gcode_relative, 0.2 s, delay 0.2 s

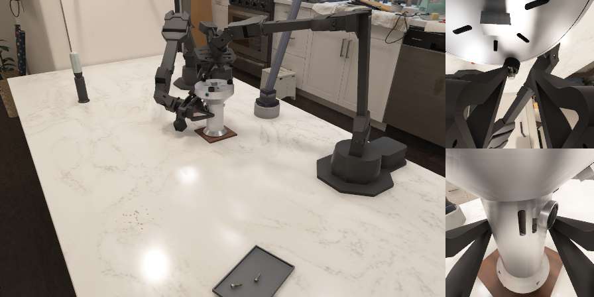R 264 34 84, -63 77 -13, 78 63 -1, 61. L 281 -10 206, 17 -61 -77, 98 8 15, 28. Camera 831 974 565, -47 -73 -49, -84 54 0

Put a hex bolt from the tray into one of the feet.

T1 G91 G1 X0.0 Y0.0 Z0.0 A0.0 B0.0 C0.0 S56.3
T2 G91 G1 X-1.6 Y-2.2 Z-1.2 A-0.5 B3.2 C-0.5 S28.4
